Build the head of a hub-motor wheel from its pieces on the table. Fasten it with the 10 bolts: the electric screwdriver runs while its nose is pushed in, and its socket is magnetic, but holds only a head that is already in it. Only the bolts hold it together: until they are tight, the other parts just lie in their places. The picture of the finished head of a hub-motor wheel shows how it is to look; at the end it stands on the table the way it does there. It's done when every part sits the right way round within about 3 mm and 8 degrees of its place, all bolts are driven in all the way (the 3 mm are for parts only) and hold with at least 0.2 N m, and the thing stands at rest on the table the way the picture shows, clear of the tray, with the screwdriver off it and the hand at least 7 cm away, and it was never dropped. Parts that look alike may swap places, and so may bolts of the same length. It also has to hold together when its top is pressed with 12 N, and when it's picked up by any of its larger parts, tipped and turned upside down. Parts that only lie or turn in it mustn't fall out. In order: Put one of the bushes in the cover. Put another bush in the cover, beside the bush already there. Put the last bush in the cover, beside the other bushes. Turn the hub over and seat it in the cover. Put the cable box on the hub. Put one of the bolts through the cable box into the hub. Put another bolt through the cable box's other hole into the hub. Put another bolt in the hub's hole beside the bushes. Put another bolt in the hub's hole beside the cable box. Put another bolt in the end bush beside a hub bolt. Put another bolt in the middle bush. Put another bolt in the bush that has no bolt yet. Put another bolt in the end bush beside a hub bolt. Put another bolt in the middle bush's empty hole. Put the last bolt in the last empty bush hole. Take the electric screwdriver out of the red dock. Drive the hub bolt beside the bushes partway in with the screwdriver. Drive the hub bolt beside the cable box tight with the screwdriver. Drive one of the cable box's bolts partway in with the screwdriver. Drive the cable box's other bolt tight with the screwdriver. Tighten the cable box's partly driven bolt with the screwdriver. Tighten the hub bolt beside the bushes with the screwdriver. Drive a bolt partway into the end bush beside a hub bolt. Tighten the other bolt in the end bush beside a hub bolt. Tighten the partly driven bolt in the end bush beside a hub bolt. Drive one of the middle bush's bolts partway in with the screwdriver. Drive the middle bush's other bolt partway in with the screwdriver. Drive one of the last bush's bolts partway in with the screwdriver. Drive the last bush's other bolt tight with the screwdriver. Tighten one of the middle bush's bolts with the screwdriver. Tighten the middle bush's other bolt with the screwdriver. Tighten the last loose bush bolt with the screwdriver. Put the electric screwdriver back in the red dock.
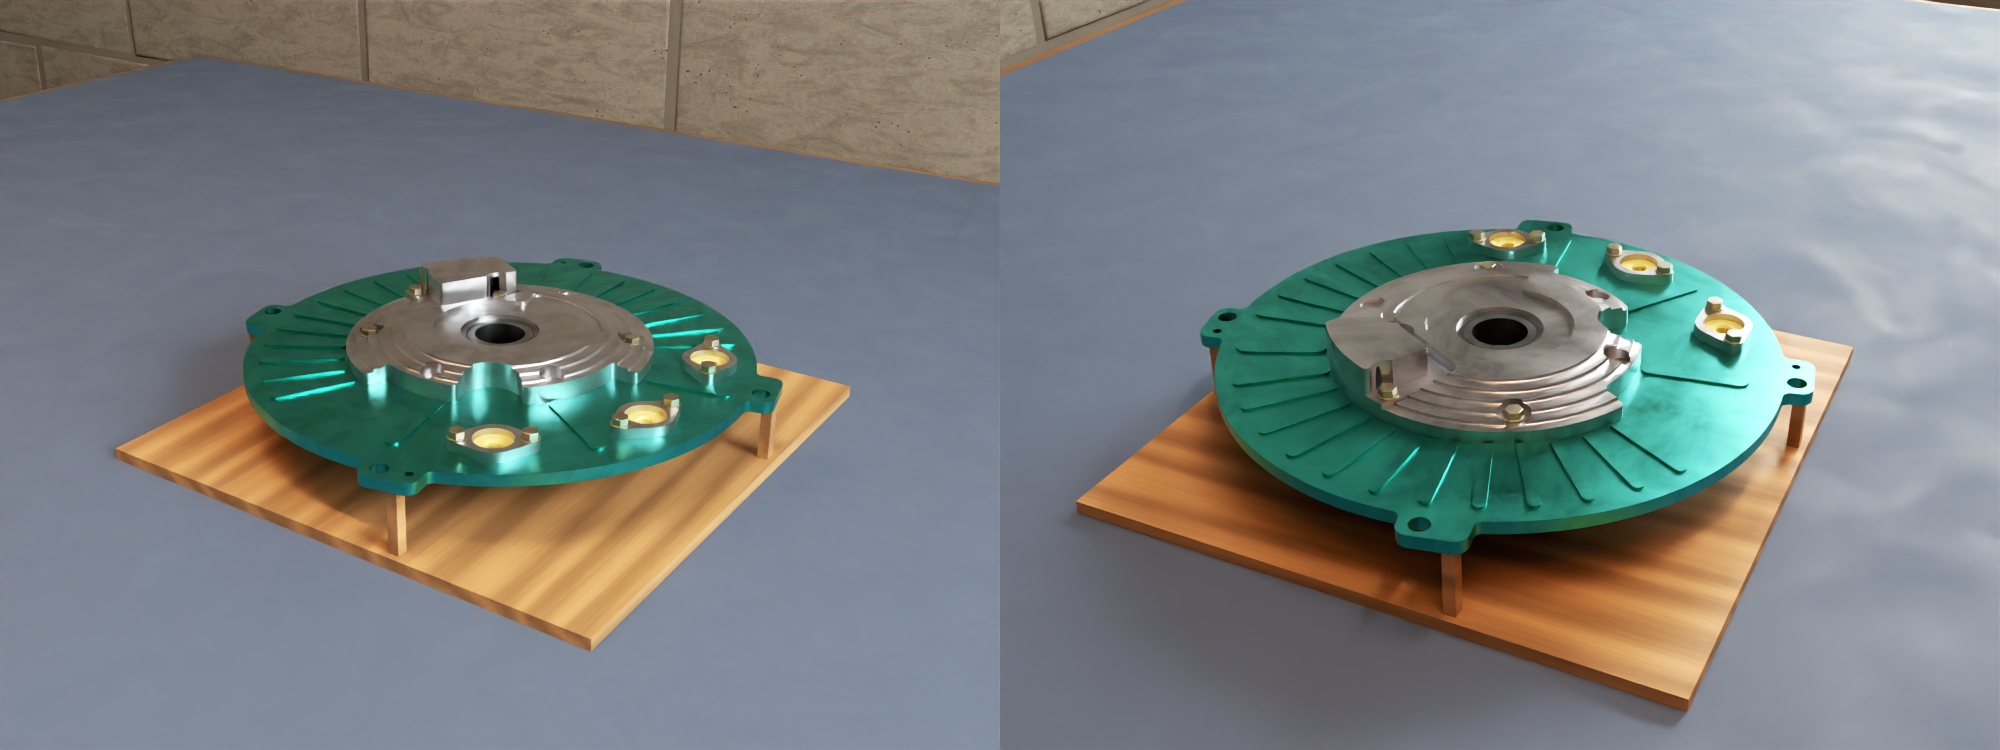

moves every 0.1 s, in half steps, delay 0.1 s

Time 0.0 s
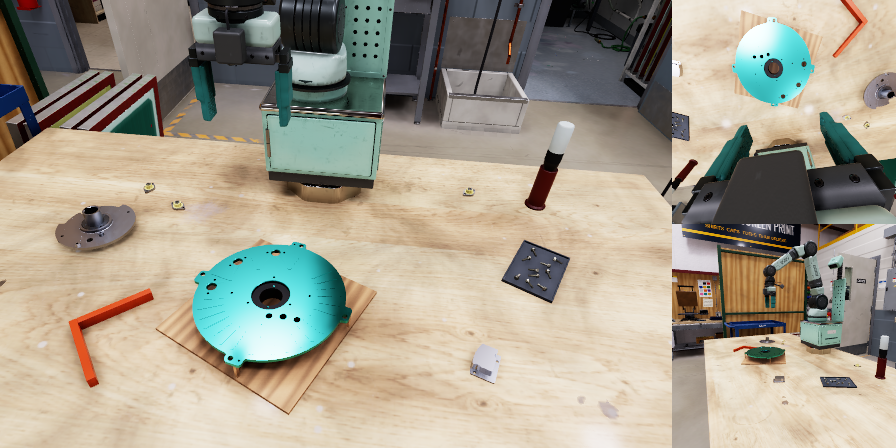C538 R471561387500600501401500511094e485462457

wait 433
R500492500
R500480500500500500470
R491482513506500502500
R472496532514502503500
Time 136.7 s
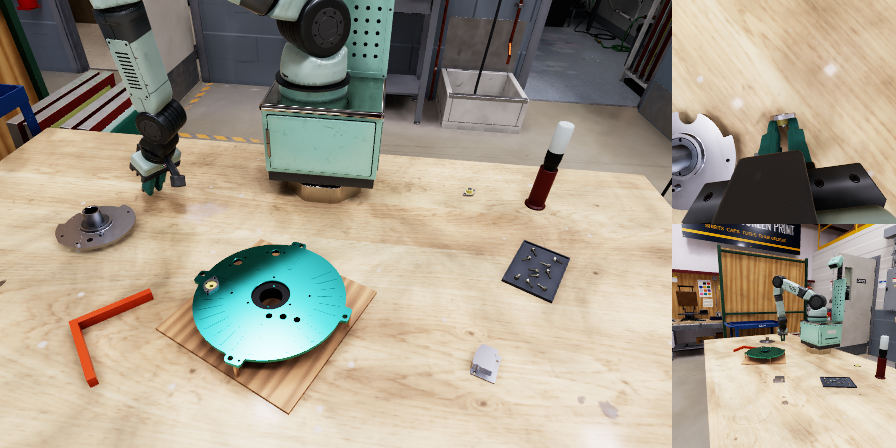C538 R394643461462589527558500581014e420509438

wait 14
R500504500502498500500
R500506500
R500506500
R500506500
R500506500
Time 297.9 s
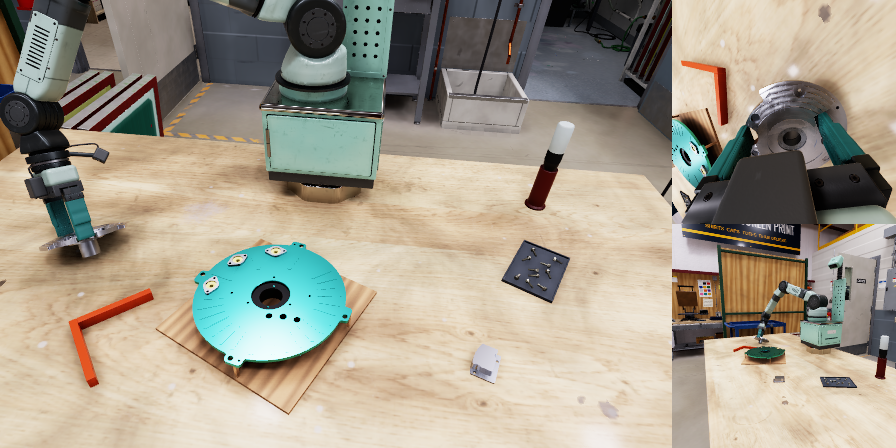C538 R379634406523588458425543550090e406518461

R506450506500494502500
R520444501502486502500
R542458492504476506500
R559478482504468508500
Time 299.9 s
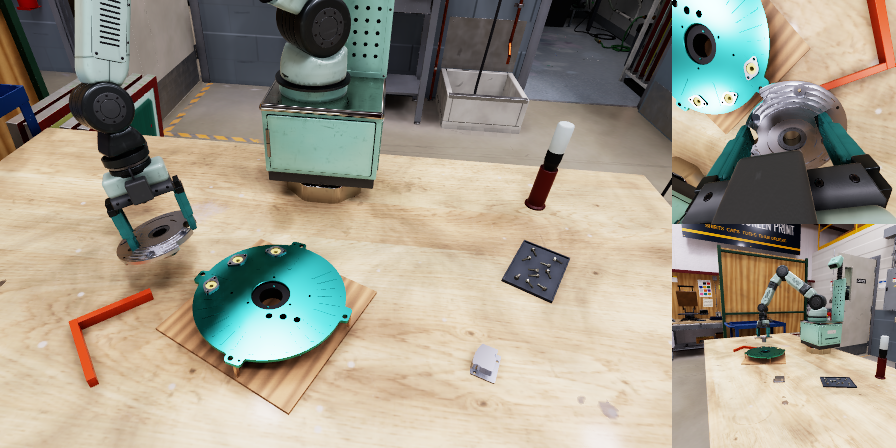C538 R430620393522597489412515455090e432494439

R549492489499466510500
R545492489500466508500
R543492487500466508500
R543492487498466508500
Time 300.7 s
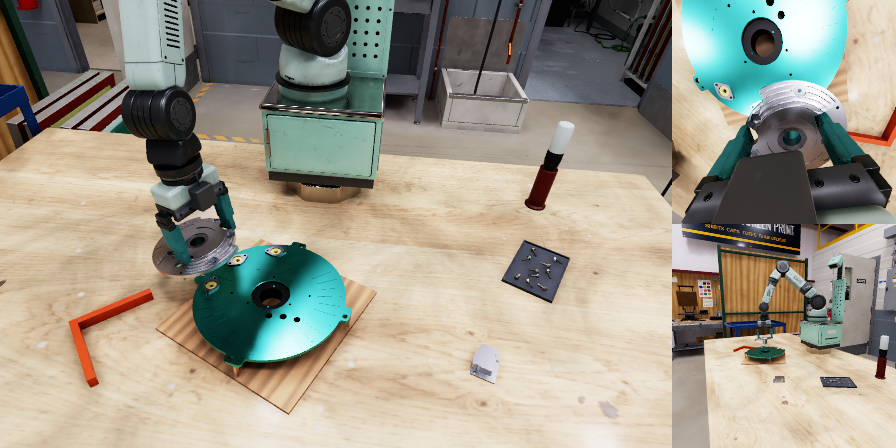C538 R450619387513599497446505416090e446489429

R543494487498466508500
R541494488496468508500
R541494486496466506500
R541492486498466506500
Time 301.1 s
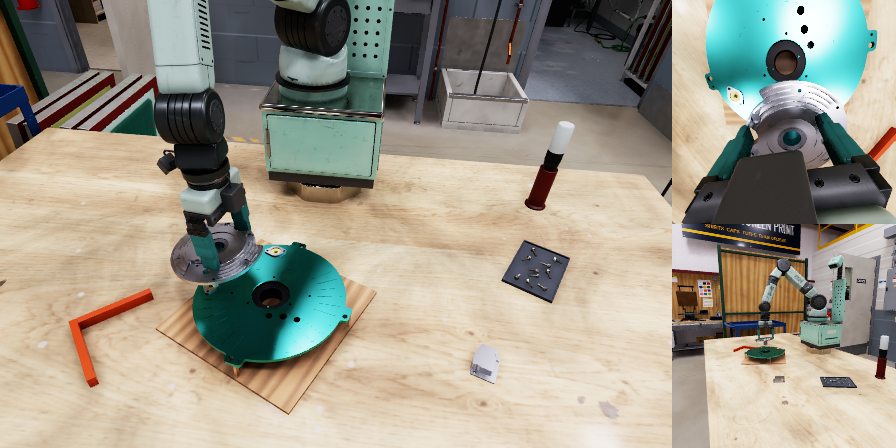C538 R459618384509600498469501405090e453488425

R543490487498466506500
R543490487496466506500
R543492485496466506500
R539494484498468506500
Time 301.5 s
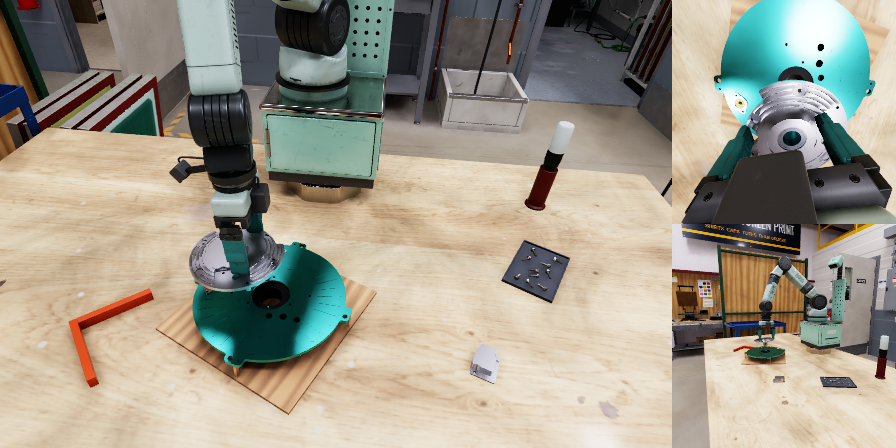C538 R468617381505600499495499400090e460487422

R535496486498470506500
R531498488496474504500
R527500490496478504500
R522506493498482502500
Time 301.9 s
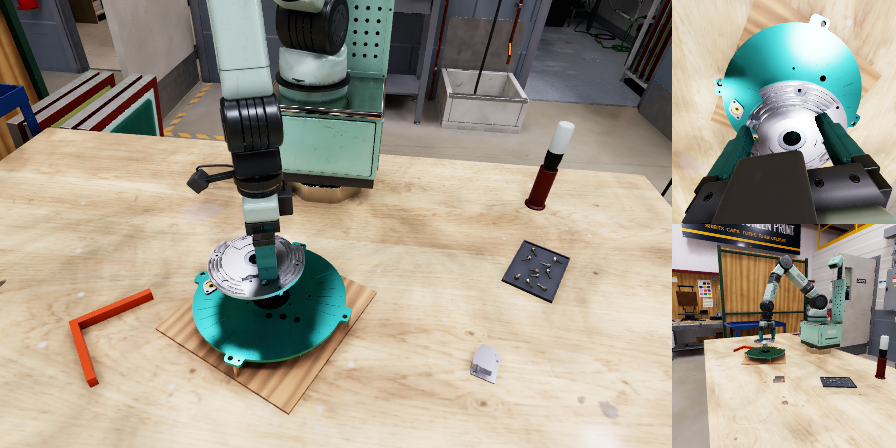C538 R476617378502600498518498402090e466487419

R512514495498490502500
R506516498498496502500
R502514498
R500508498
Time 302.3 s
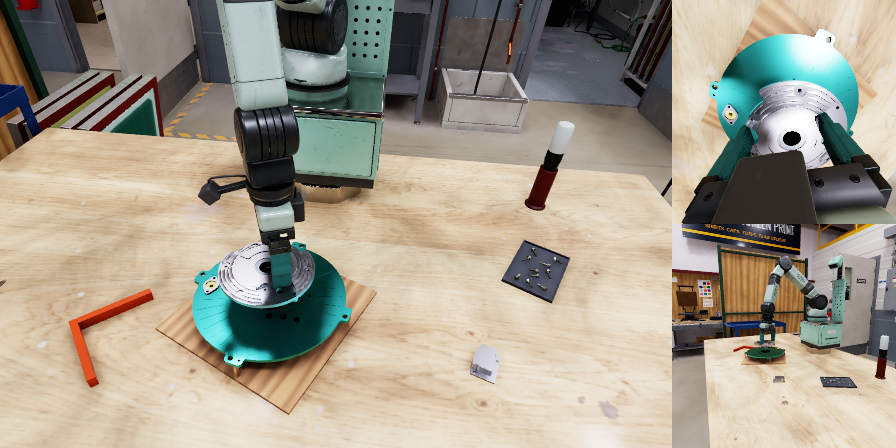C538 R479621377501600497527497404090e469489416

hold
R500496500
hold
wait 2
R500496500498498500500
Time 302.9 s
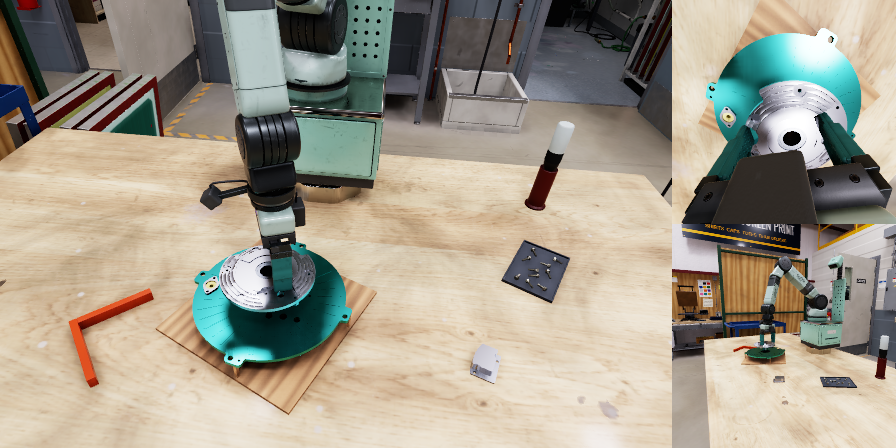C538 R479622377501600497527497404090e469490415

hold
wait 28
R500498498
R500500498500502500500
R500504498
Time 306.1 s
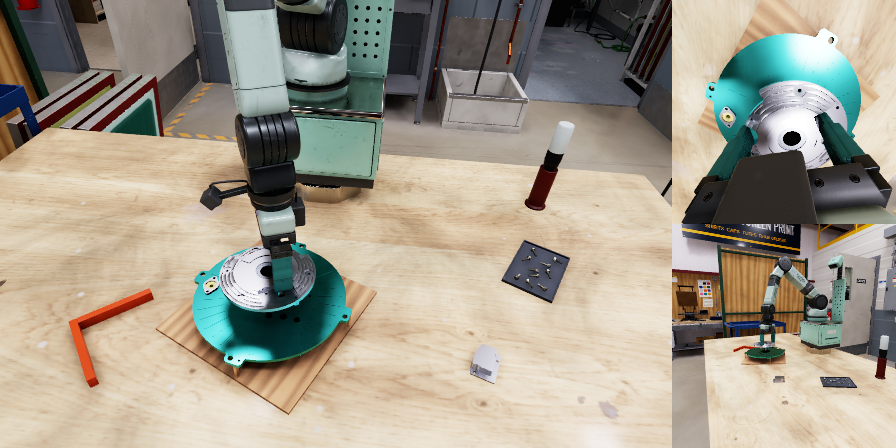C538 R479622377501600497527497404090e469491415

R500506500
R500506500
R500506500
R500506498
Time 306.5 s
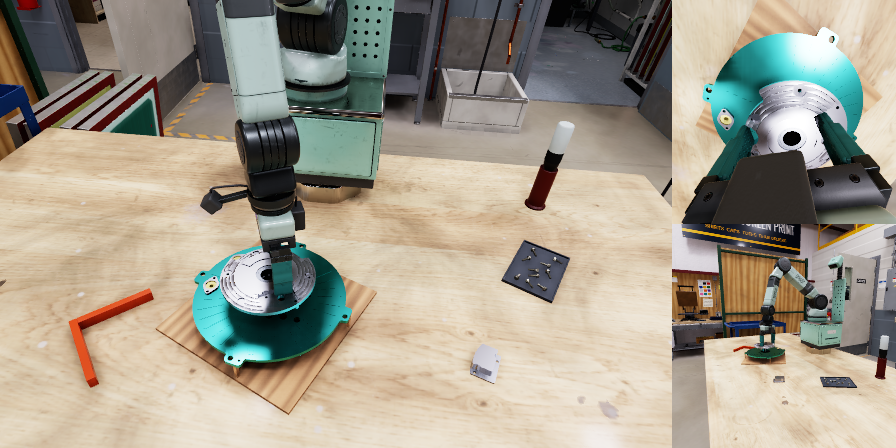C538 R479624377501600497527497404090e469492413

R502506500
R502504500
R502506500
R500506500
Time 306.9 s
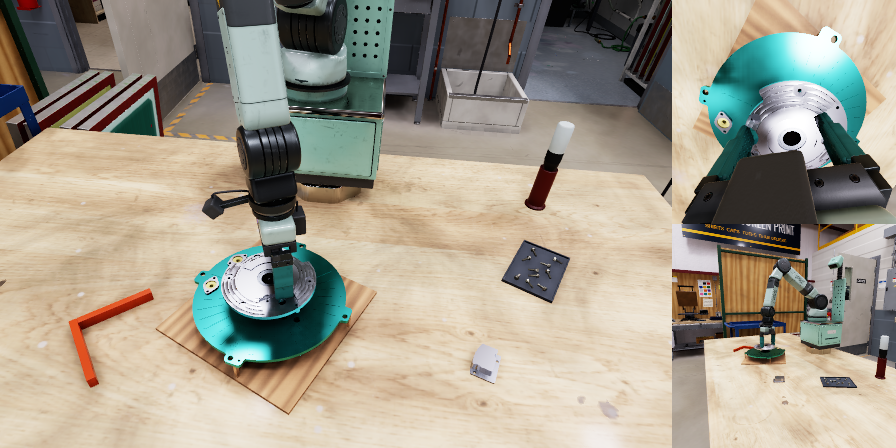C538 R480626377501600497527497404090e470493412

R498506500
R498506500
R500506500
R500506500
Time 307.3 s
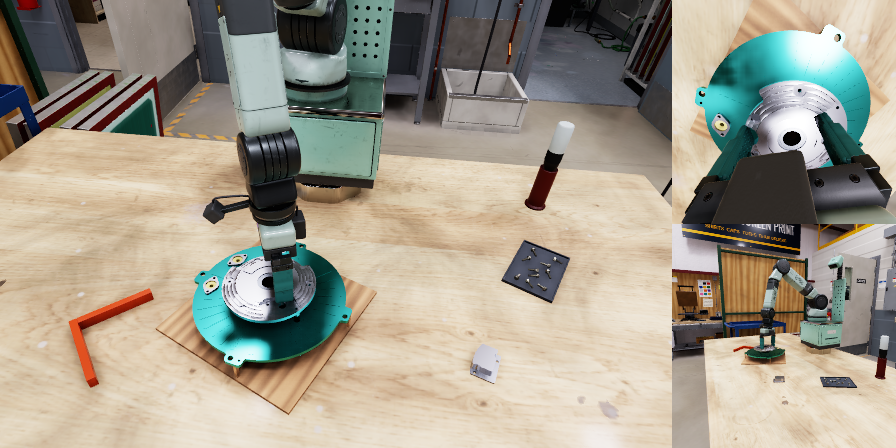C538 R479629377501600497527497404090e470495410

R500506500
R502506500
R502504500
R500502500
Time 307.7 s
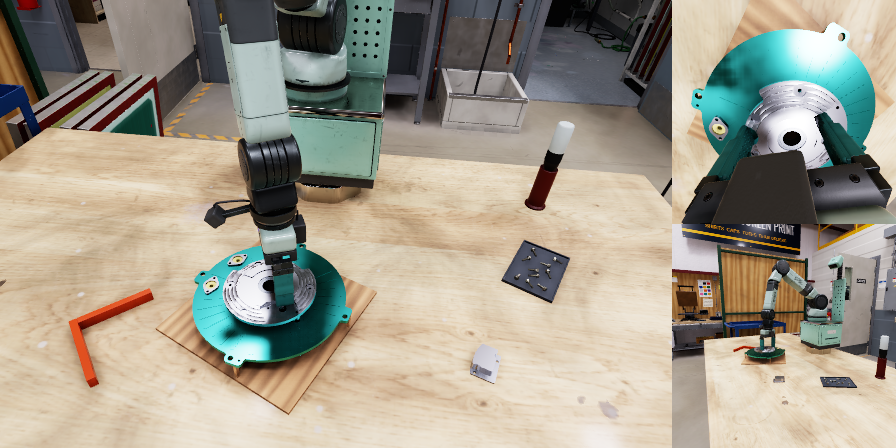C538 R480631377501600497527497404090e471497409

hold
hold
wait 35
R498498498
R498502498
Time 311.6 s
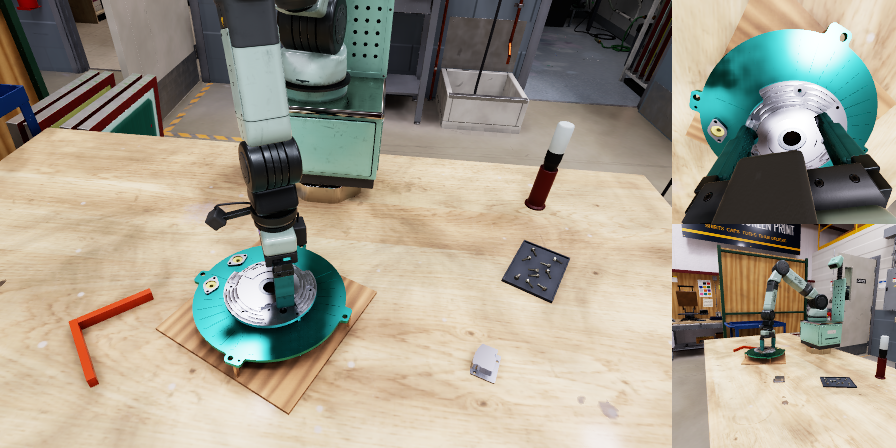C538 R480632377501600497527497404090e471497409

R498504500
R500504500
R500496500
hold
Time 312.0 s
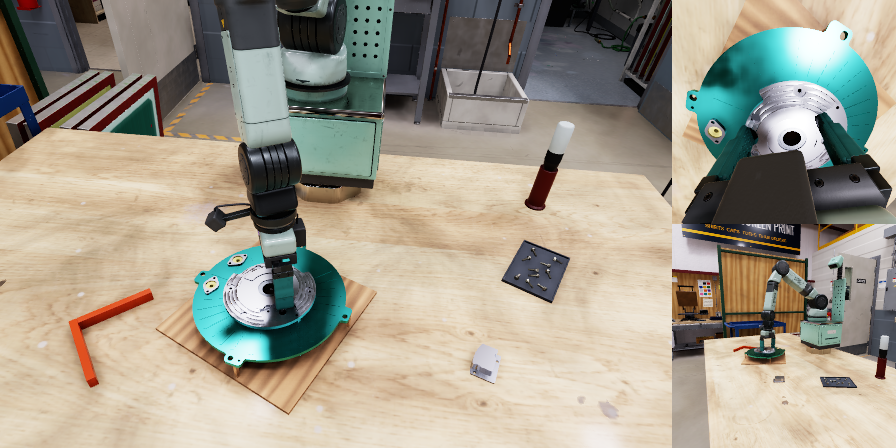C538 R479632377501600496527496404090e472498408

hold
hold
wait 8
R498500500
hold
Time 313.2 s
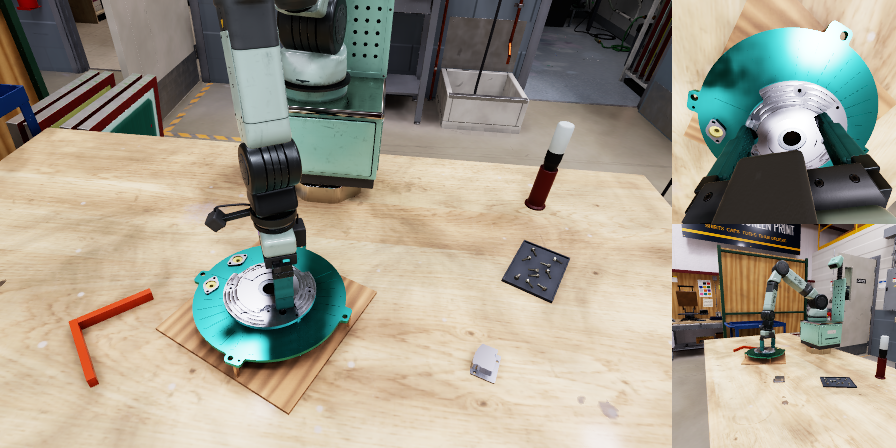C538 R480632377501600497527497404090e471498408

R500502502
hold
R500500500
hold
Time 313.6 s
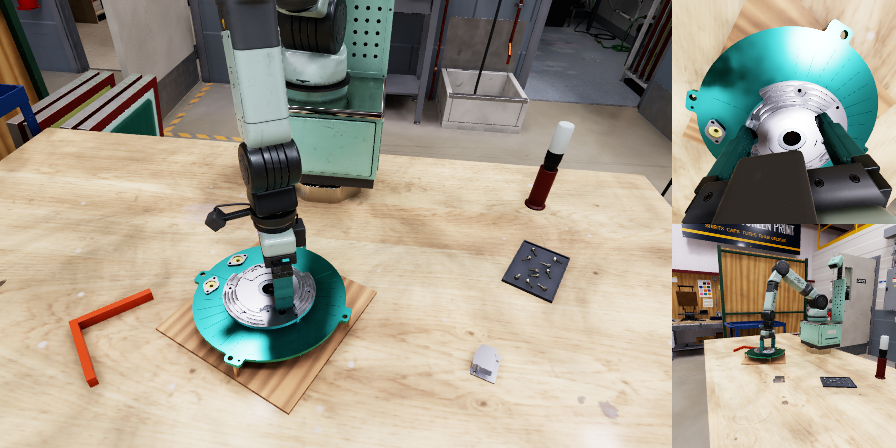C538 R479632377501600496526496404090e472498408

R500502500
hold
R498502502
hold
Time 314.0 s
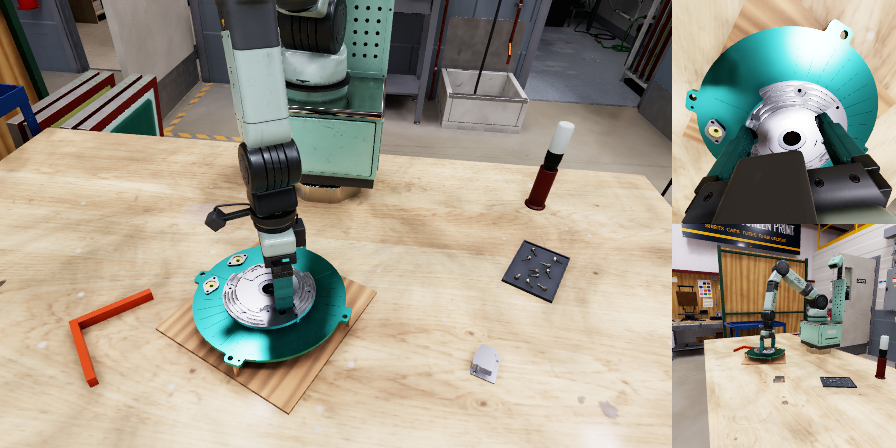C538 R479632377501600496527496404090e472498408

R502500502
R502500502502502502500
R502502502
R500502498
hold
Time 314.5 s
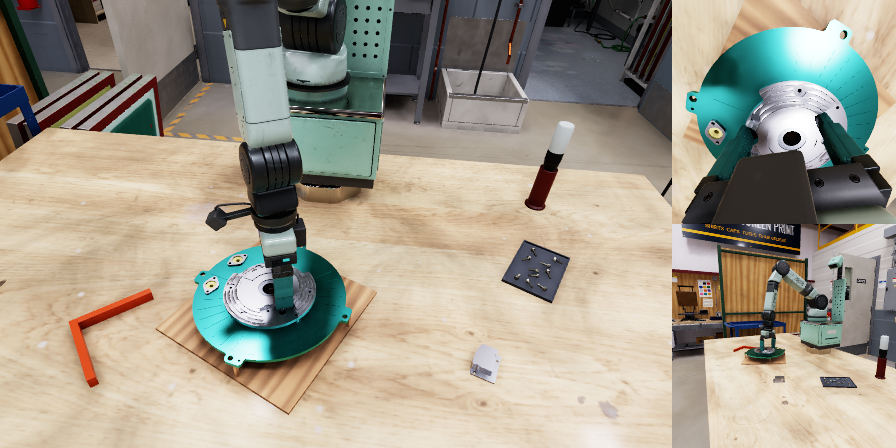C538 R479633377501600495526495403090e472497408

R502500502
hold
R500502502502500500500
hold
